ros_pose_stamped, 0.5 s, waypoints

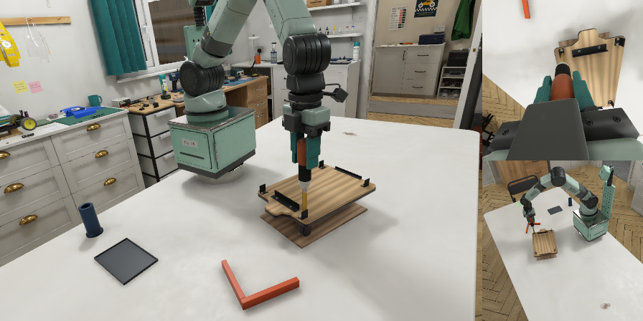R 460 -211 238, 0 0 -100, -94 34 0, 34. Camera 717 -763 517, -57 71 -41, 80 59 -8
pose: {position: {x: 0.4601, y: -0.2107, z: 0.2385}, orientation: {x: -0.573, y: 0.819, z: 0.001, w: 0.001}}
gripper: {position: 0.0340}

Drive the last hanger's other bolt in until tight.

pose: {position: {x: 0.4602, y: -0.2107, z: 0.2311}, orientation: {x: -0.573, y: 0.819, z: 0.000, w: 0.001}}
gripper: {position: 0.0240}
